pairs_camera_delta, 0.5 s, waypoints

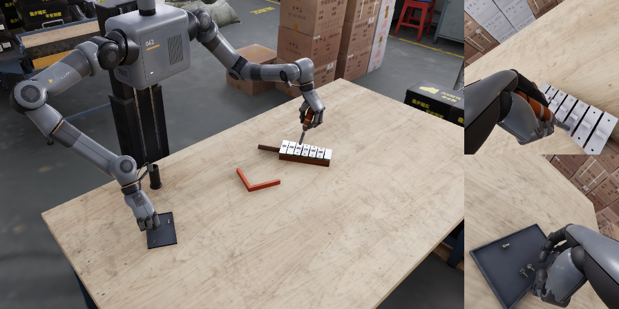R -278 241 1310, -2 79 61, 59 50 -63, 3, tips 17 33 107, 25 60 109, 6 44 75, -13 40 67. L 307 -129 1590, -18 76 63, -74 -53 43, 22, tips 17 -26 124, 25 -64 124, 6 -64 124, -14 -43 56. Base. Camera 991, -1 -81 -59

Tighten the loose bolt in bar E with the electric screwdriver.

R: position x=+1 y=+0 z=+0 rotation rx=+0.0 ry=+0.0 rz=+0.1 grip=-1 thumb thumb_x=+0 thumb_y=+1 thumb_z=+1 index index_x=+0 index_y=+0 index_z=+0 middle middle_x=+0 middle_y=+0 middle_z=+0 ring ring_x=+0 ring_y=+0 ring_z=+0 | L: position x=+34 y=+11 z=-5 rotation rx=+5.0 ry=-10.0 rz=+14.0 grip=-14 thumb thumb_x=+4 thumb_y=-34 thumb_z=-13 index index_x=-1 index_y=+14 index_z=-5 middle middle_x=+0 middle_y=+15 middle_z=-6 ring ring_x=+0 ring_y=+0 ring_z=+0 | base forward=+0 left=+0 turn_left=+0.0
